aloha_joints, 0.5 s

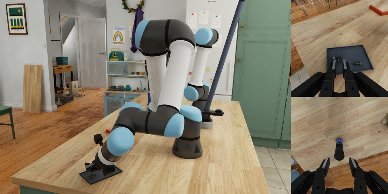R joints -21 -10 110 100 90 -1, 494 -443 275, 1 0 -100, 35 94 0, 50. L joints -86 20 118 104 53 43, 359 782 56, 56 -49 -67, -64 -77 2, 15. Camera -59 1540 522, 28 -94 -21, -96 -29 1
[-1.507, 0.344, 2.062, 1.813, 0.931, 0.743, 0.18, -0.367, -0.174, 1.917, 1.745, 1.567, -0.012, 0.59]

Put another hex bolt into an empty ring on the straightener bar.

[-1.514, 0.368, 2.050, 1.835, 0.927, 0.745, 0.18, -0.369, -0.175, 1.918, 1.745, 1.564, -0.014, 0.59]
